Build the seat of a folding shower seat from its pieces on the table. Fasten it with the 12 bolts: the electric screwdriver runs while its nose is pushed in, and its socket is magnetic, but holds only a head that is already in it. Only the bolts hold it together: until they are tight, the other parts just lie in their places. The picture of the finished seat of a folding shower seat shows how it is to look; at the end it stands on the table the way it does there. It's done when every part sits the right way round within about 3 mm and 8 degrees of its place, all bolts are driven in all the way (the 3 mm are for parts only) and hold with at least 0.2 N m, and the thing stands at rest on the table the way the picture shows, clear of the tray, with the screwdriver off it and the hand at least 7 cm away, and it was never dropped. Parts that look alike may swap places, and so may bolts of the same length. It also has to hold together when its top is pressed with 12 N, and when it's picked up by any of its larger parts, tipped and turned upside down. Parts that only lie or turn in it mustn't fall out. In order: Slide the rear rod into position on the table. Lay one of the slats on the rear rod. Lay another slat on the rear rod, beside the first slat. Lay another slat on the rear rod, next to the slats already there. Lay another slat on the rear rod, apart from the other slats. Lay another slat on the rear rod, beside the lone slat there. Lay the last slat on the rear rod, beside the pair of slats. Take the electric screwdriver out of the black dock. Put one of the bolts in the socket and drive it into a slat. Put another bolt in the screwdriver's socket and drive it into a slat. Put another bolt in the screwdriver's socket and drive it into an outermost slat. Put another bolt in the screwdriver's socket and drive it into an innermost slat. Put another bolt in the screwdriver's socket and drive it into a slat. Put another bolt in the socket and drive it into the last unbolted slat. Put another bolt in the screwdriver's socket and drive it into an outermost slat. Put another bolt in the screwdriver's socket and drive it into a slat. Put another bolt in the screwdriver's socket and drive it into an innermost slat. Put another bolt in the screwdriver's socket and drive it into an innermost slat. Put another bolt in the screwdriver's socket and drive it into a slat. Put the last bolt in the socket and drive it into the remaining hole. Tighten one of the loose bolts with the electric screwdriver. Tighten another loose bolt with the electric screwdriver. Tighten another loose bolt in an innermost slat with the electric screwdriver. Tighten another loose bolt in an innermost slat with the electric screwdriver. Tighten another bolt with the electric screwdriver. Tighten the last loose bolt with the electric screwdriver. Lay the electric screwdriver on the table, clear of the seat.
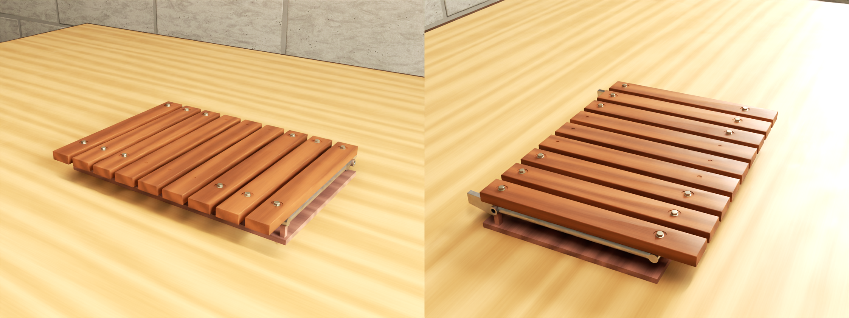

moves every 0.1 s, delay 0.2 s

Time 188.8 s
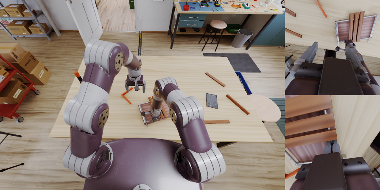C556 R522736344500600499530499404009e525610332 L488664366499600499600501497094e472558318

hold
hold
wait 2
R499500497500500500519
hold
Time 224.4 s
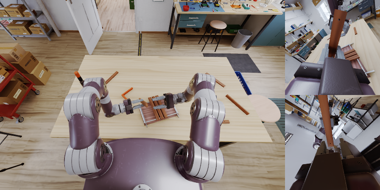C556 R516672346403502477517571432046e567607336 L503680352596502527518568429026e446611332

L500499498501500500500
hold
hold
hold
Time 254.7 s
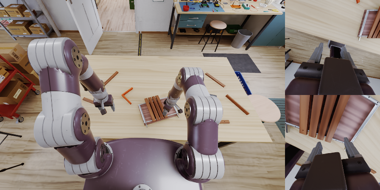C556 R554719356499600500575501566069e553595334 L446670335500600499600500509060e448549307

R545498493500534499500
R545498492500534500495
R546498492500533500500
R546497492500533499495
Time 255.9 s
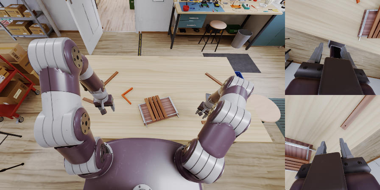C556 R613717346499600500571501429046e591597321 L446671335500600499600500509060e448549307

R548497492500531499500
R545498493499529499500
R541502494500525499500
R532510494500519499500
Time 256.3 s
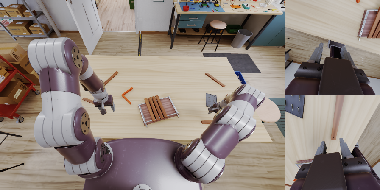C556 R637716343499600500524500403046e604604313 L446671335500600499600500509060e448549308

R521517496500513499500
R510520498500507499500
R502519500
R500514501
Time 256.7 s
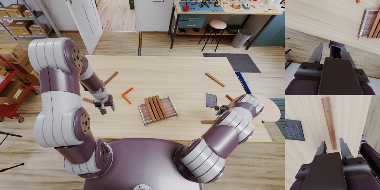C556 R647722341499600500502500400046e608617310 L446671335500600499600500509060e447549308

R499509500
hold
R499500499
hold
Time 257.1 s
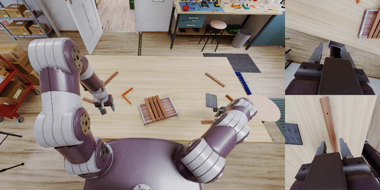C556 R647727341499600500502500400046e608622309 L446671335500600499600500509060e448549307

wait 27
R499502499
R499507499
R499513500
R498519500500500499500e498520500
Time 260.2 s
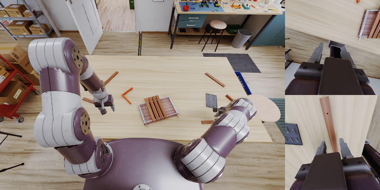C556 R647728341499600500502500400046e607624309 L446671335500600499600500509060e448549308

R497521499 Le500501499
R498518499 L499499499
R499512500
R498509499
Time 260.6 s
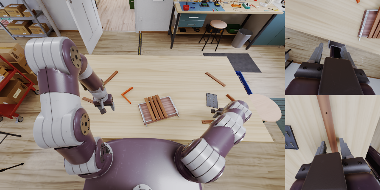C556 R647736341500600500502500400046e606633309 L446669335500600499600500509060e448548307

R499503499
hold
hold
hold
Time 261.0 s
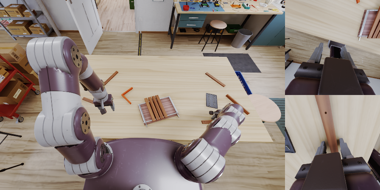C556 R647739341500600500502500400046e605637308 L446670335500600499600500509060e448549307

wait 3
R499499499500500500460
R499499499500500500460
R499499499500500500465
hold
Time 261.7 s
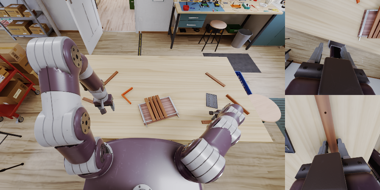C556 R647740341500600500502500400026e605637308 L446670335500600499600500509060e448549307

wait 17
R499498499
R500494499 L498500504502500500500
R500488500 L497502510505500501486
R499478500 L495504520510499501500
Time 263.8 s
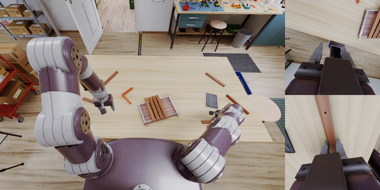C556 R647739341500600500502500400026e605636308 L446670336500600500600500509060e448549307

R499469499 L493504530516499501500
R500464502502499498500 L490503540521499502500
R503463508504499496500 L487500549526499503500
R507468517508499491500 L486494552529499504500
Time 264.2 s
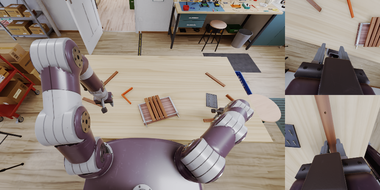C556 R647727342502600502503502400026e607620310 L443672349497598522599500511046e447552310

R510474526512497486500 L486488551530499504500
R511478535516496481500 L485482549531498504500
R512479541520496478500 L486477548531498504500
R509476544523495476500 L494478542529499499500
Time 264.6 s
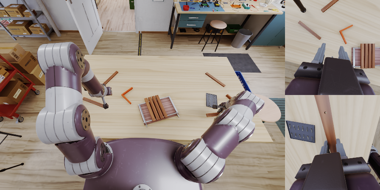C556 R651717351518597515507514401026e606610311 L438669370492582556599500513046e445556313

R506470543523494476500 L506481534526501493500
R500466540522494477500 L519488524521504485500
R495465537521493479500 L530496515515508478500
R484469535519492485500 L537502506509511473500
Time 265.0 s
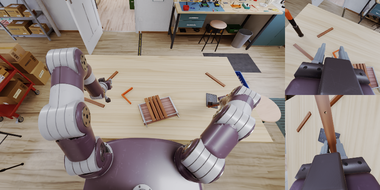C556 R655704372549571550527542413026e599605315 L440661388499552586598485510046e443565319

R471476534518490493500 L543506499504513471500
R462483530517488500500 L544507493500515470500
R456490524514486505500 L543506488497516470500
R453493521512485508500 L541507482493516471500
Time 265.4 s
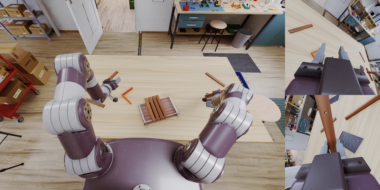C556 R646694385551550570542557429026e595605317 L456663390528540587587451495046e442571323

R452494519511485510500 L538507477491517471500
R450495516509485510500 L534508473488517473500
R448495513508485511500 L531509471486518475500
R447495511507485512500 L527508468484518476500
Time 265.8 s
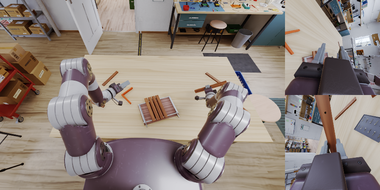C556 R623691396526540588547574452026e590605320 L476667381566529570551415487046e438582328

R446496508505485512500 L523506465482518478500
R446496504504485512500 L520507462480519480500
R446495500504484513500 L517508460478519482500
R446494498504484513500 L512508459477519485500
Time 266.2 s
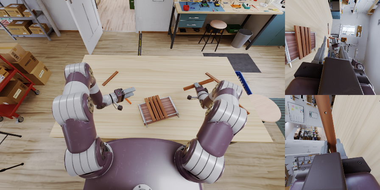C556 R603690400503536593542584467026e587605322 L486670368586520547522402501046e436589331

R447494496503484513500 L506507458476520487500
R447494493502484513500 L502505461477519488500
R447494490501484513500 L500503466481516490500
R448495488499484512500 L500501474486513493500
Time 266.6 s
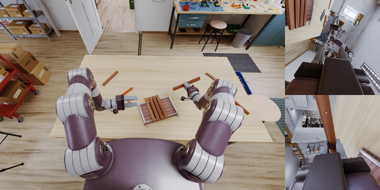C556 R577687399472528592530594481026e582606325 L490674349599508512503407536046e433601334

R448497486497483512500 L499499483490509495500
R448497483497482512500 L499499490494505497500
R449496480496482512500
R450494478496482512500
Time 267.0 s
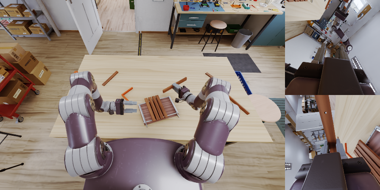C556 R557686394449524583518597483026e579606327 L490674341600501498502414550046e433605335

R452494476495482512500
R455495472494482512500
R457496469493481511500
R458497465492480510500
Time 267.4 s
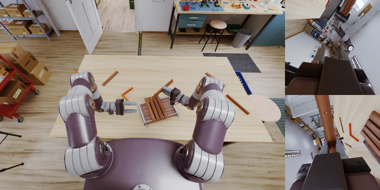C556 R533683383423517562504597478026e572607330 L490674341600501497502414551046e433606335

R460498462491480509500
R463497460490479509500
R465495460489478509500
R470494462489480508500
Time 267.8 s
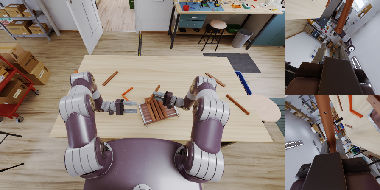C556 R515682367407511534498594465026e566609332 L490674341600501497502414551046e433606335

R476494465491482507500
R482495472493486506500
R488496481495491504500
R495498489498495502500
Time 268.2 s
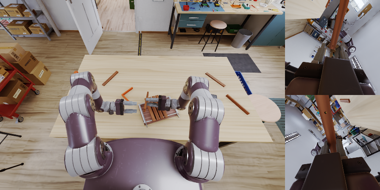C556 R503680353400503508499587451026e559610334 L490674341600501497502414551046e433606335

R499499495
R500499498500499500500
hold
hold
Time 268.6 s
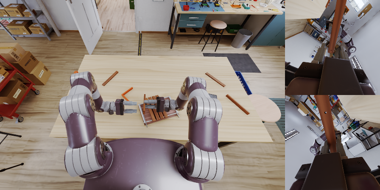C556 R502679350400502503500586450026e558611334 L490674341600501497502414551046e433606335

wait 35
L502499499
L506499499
L512499499500501499500
L518499500
